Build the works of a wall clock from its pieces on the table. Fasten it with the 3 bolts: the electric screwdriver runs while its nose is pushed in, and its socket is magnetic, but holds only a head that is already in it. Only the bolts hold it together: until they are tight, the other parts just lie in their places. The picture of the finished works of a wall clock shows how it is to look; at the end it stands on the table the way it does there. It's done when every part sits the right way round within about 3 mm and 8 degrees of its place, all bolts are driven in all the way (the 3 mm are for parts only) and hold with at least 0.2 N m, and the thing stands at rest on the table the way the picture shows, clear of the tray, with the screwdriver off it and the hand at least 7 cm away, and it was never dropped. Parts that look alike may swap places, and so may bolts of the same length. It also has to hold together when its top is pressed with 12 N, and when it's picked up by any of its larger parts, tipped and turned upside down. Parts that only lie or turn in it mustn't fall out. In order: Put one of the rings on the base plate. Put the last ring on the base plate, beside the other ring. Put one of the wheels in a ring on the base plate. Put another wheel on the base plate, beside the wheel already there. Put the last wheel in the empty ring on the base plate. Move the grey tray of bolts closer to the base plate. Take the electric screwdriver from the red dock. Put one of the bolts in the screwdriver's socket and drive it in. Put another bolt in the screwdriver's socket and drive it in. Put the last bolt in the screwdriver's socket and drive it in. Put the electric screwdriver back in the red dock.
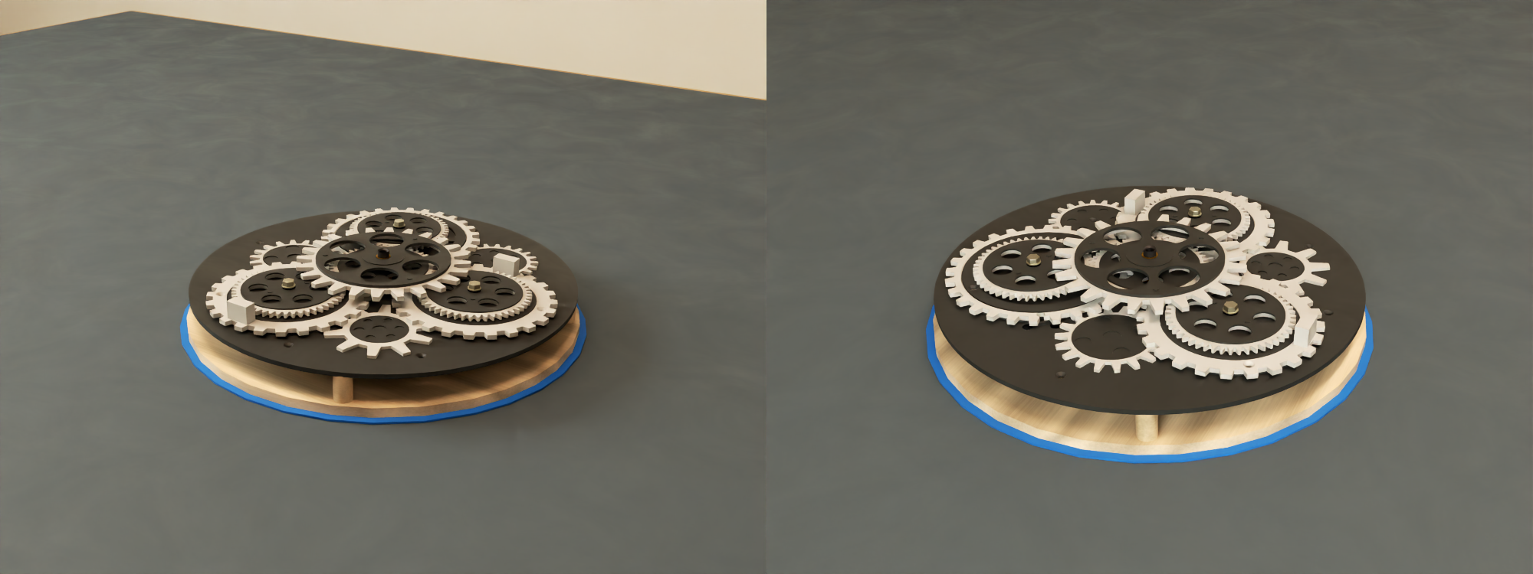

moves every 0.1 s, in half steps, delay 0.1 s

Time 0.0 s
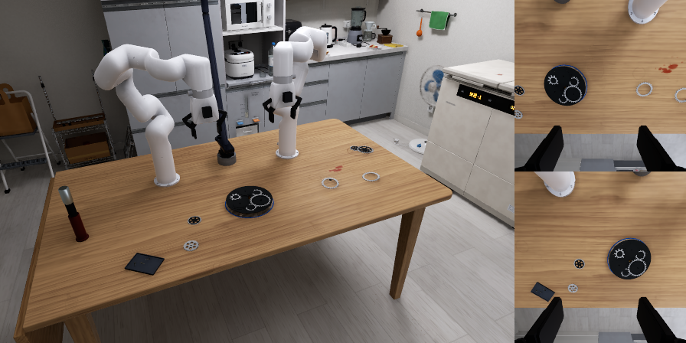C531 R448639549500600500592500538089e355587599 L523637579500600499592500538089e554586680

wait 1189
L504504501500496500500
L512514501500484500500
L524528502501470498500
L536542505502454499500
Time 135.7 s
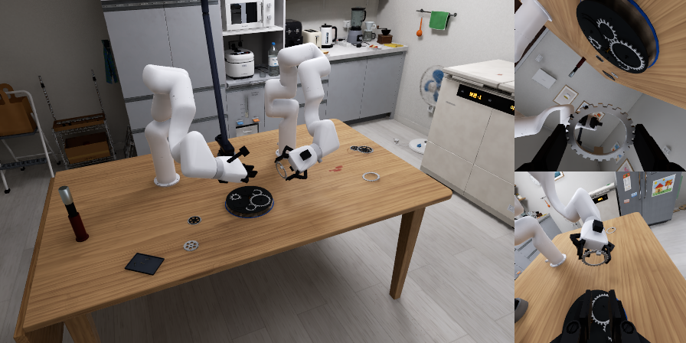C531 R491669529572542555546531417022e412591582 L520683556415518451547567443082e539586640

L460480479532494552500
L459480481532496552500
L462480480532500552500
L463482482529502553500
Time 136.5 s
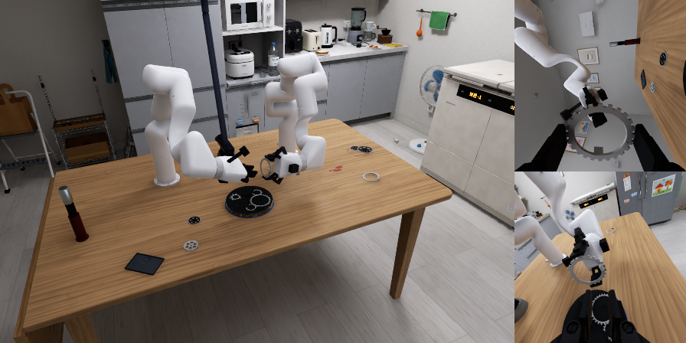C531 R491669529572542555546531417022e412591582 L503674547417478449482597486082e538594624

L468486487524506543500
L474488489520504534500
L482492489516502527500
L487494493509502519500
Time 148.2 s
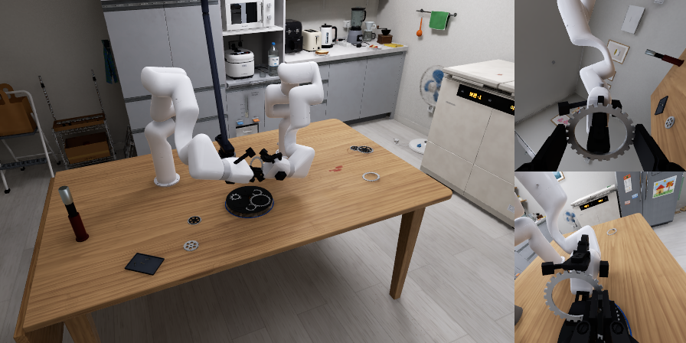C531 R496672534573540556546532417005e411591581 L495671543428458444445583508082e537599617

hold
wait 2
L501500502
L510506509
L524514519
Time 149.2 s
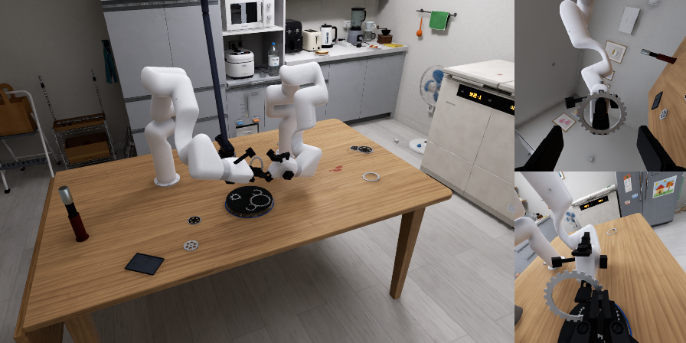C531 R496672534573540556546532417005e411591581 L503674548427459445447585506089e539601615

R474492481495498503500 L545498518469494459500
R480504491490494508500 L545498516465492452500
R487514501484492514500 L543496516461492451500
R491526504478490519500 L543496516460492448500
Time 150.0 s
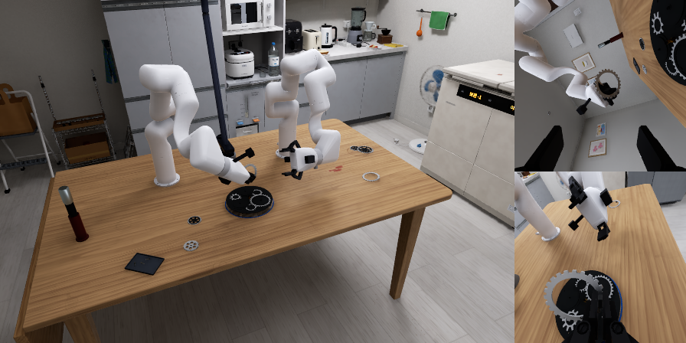C531 R489678532557565551551520417005e409589583 L523675558415488449514589456089e543592628

R488536507471488525500 L545498516464492449500
R489536510471486525500 L548498515462494447500
R489536510469486523500 L546500514462496447500
R491536510469486523500 L546502514462498447500
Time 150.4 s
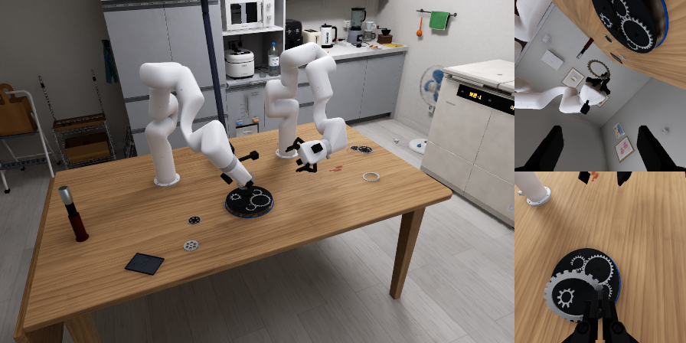C531 R486686533539583539557512419005e408588587 L533674561417505445546561436089e543586641

R492536508471488523500 L547504517462502449500
R489536510471486525500 L549506517460504446500
R488536507469486525500 L549510517461508444500
R490534506469488523500e512502524 L543512518464512447500
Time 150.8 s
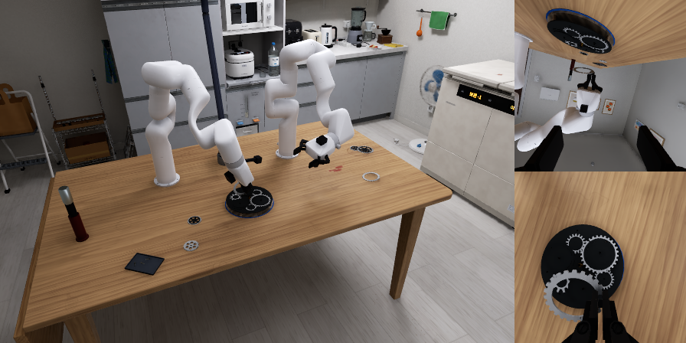C531 R484693535521595523563505423005e408587591 L543675565421520442561519423089e544584650

R490538506472488521500 L547512519464514447500
R492540508474488522500 L545514516466516450500
R492546506479490517500 L542516513472516451500
R497546505484492512500 L538516514474518456500
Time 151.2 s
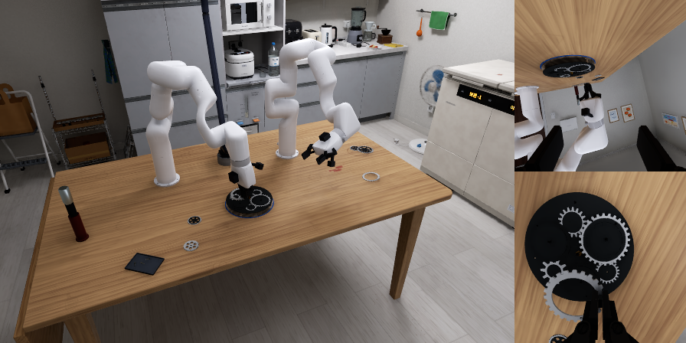C531 R482701536504600505570500428005e411588595 L553679568425534444551476417089e544583655

R493544502 L539516517474520456500
R499532502 L543520518473524452500
R500516500 L545516516472526451500
L545516518470530449500
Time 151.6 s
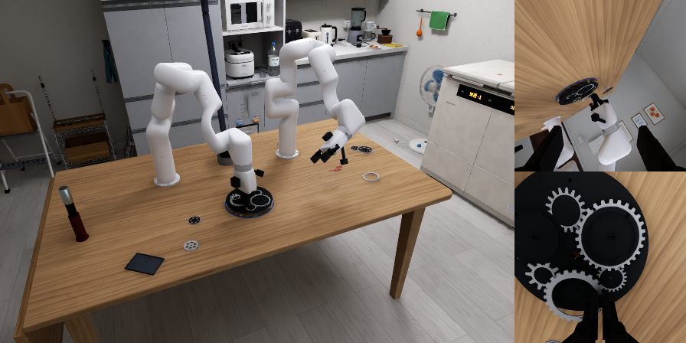C531 R482709537500600500571500430005e416591597 L560682572430546446529450419089e544583657

R500500500498500499500 L544518520472534451500
L545518518473536452500
L546520520475538452500
L546520520475540454500
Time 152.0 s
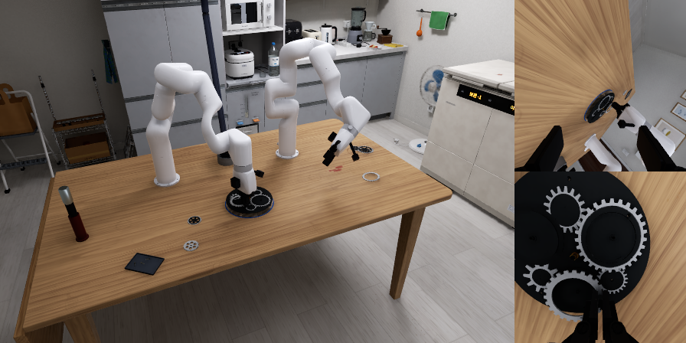C531 R482710537500600499571499430005e417591597 L571686576437561452483429432089e544583658

L547520519477542455500
L545518518481544456500
L543516518483544456500
L547516517483546456500
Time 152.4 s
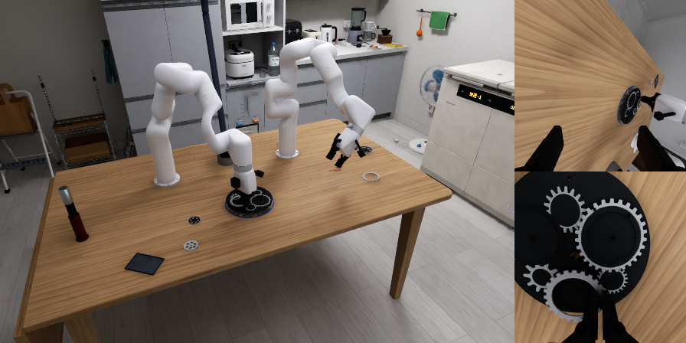C531 R482710537500600499571499430005e417591597 L581690580445573459441432456089e545583656

L545518518484548459500
L545518518486548459500
L547518519486548459500
L547518519487550462500
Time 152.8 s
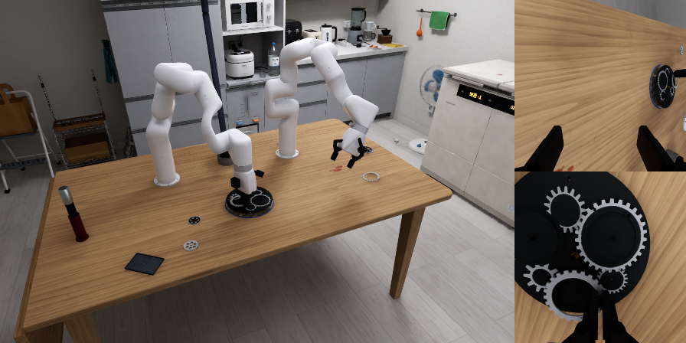C531 R482710537500600499571499430005e417591597 L591694584457584467413451490089e545583655

L546520520489552464500
L547520519491554464500
L547520517492556467500
L547520517496558468500
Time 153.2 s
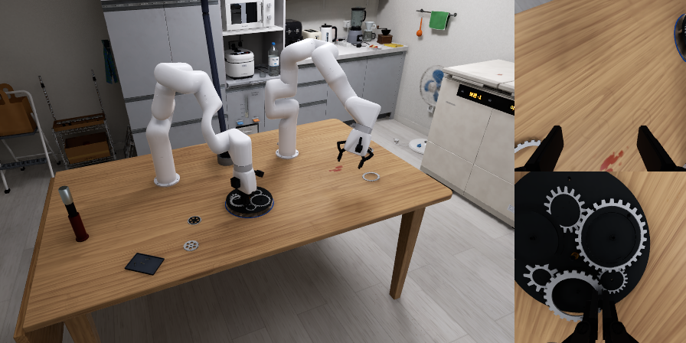C531 R482710537500600499571499430005e417591597 L600697587467591473407473524089e546584653

L547520519498560468500e501506471
L546520520499560471500
L545518518503560474500
L547516519505560474500
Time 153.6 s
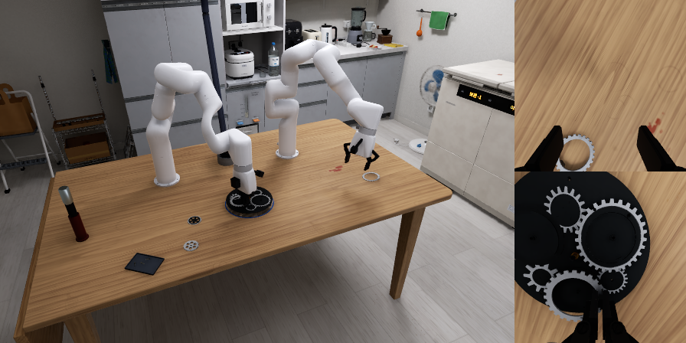C531 R482710537500600499571499430005e417591597 L611702592480597484426495567089e546585647

L545516516507560475500
L546516520507558475500
L545514518507558475500
L545516518507560475500
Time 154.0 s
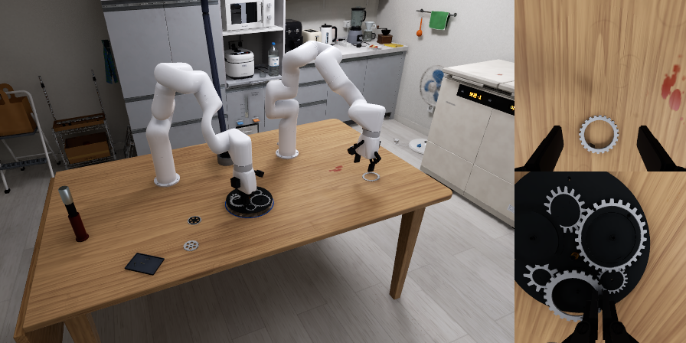C531 R482710537500600499571499430005e417591597 L621705595493600495462502592089e548586643

L543518516506556477500
L540522515506552479500
L532528513505542483500
L524536512504532485500
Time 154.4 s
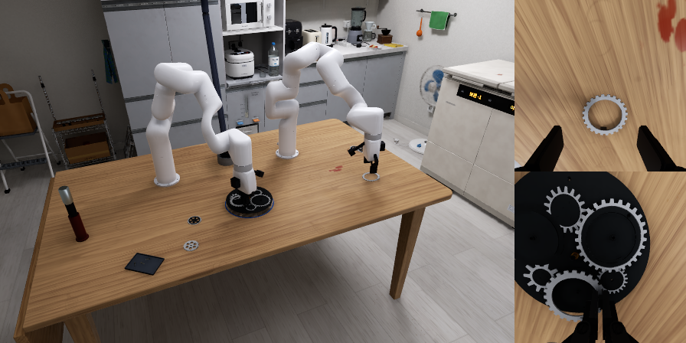C531 R482710537500600499571499430005e417591597 L630709598508600499501501600089e549588640

L513534506501518490500
L503530503
L502516501
hold
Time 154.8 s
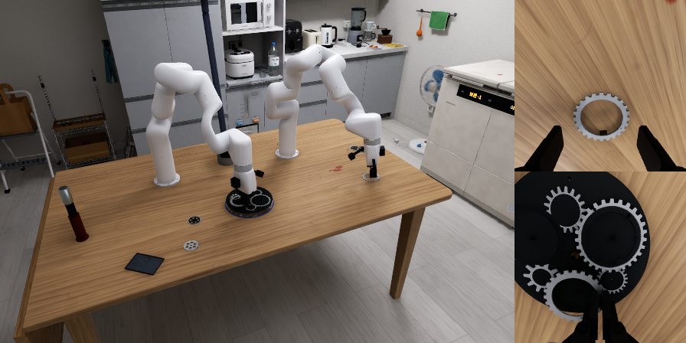C531 R482710537500600499571499430005e417591597 L632715600513599499513499599089e552590636

L500500500
hold
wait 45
R500502500
R500504500
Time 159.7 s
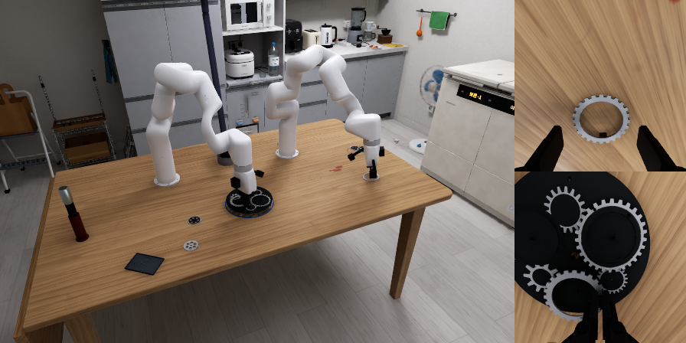C531 R482710537500600499571499430005e417591597 L632716600513599499512500599089e552590635

R502508501502500501500
R502508499
R502508499
hold
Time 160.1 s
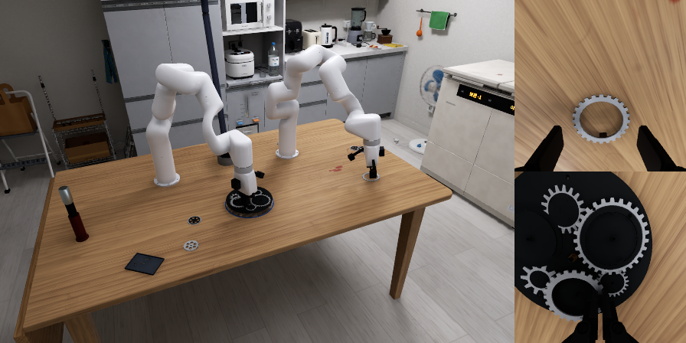C531 R482711537500600500571500430005e418591596 L632716600513599499512500599089e552590635

R499502502500498500500
R500500500
hold
hold
hold
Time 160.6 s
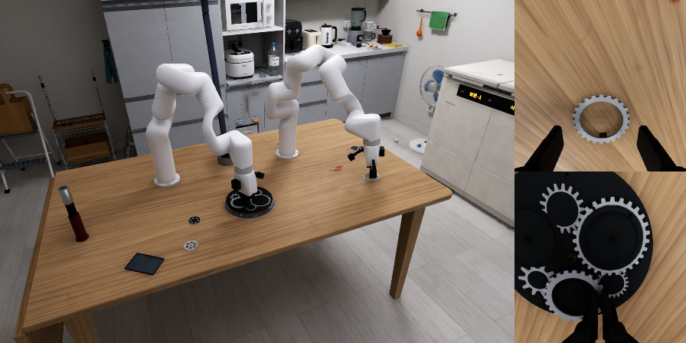C531 R482712537500600500572500431005e418592596 L632716600513599499512500599089e552590635

Re487494480
hold
hold
hold
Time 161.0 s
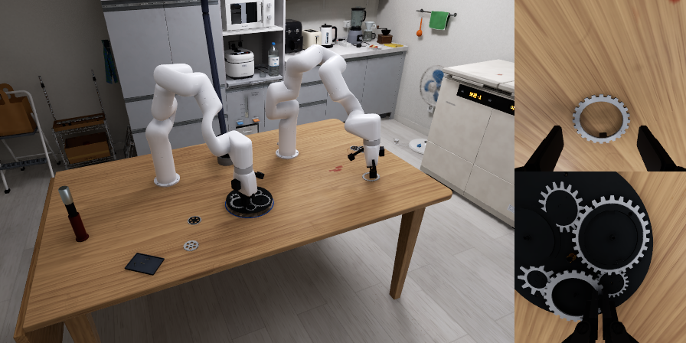C531 R482712537500600500572500431005e417591594 L632716600513599499512500599089e552590635

hold
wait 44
R500502500
R499504502
R499506502
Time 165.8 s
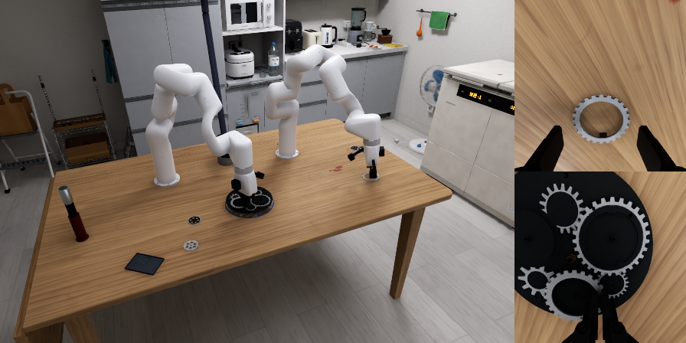C531 R482712537500600500572500431005e417591594 L632716600513599499512500599089e552590635

R500504500
R498504499
R500504500
hold
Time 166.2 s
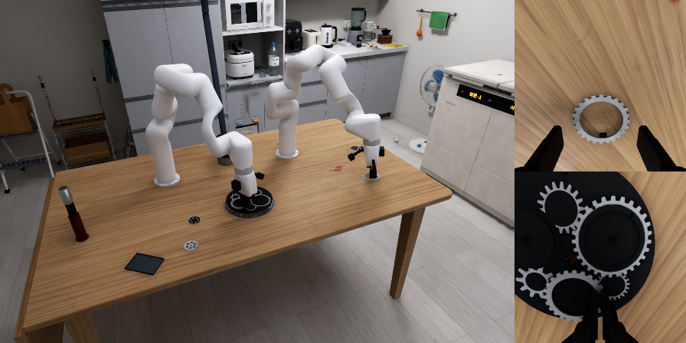C531 R482713537500600500572500430005e417591594 L632716600513599499512500599089e552590635

R500504500
hold
R500504500
R500504500
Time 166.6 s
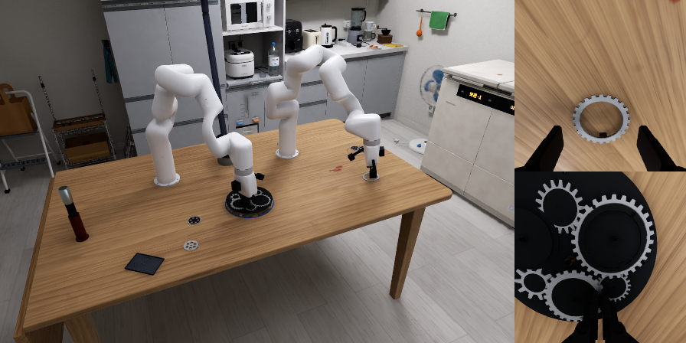C531 R482713537500600500572500430005e418592594 L632716600513599499512500599089e552590635

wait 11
Re470492451
R500504500500500500514
R500504500501500498508
hold
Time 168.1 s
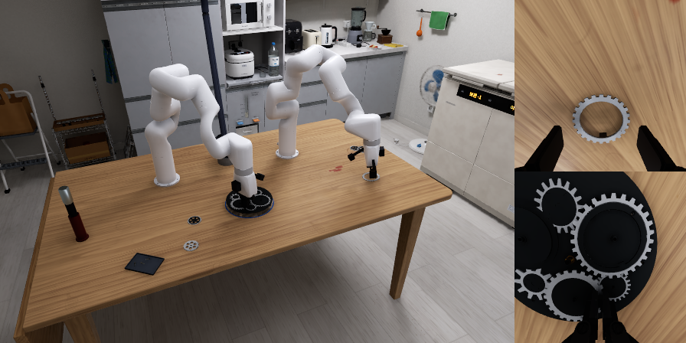C531 R482713537500600500572500430005e414591588 L632716600513599499512500599089e552590635

hold
hold
hold
hold
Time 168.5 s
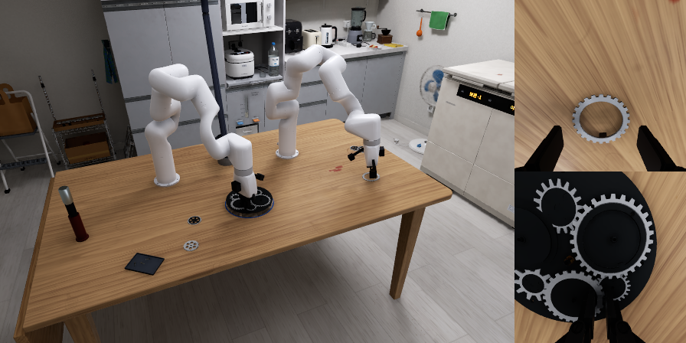C531 R482714537501600500572500430014e414591587 L632716600513599499512500599089e552590635

hold
R499500502
R498490501
R498478501
R502466499
R502466501
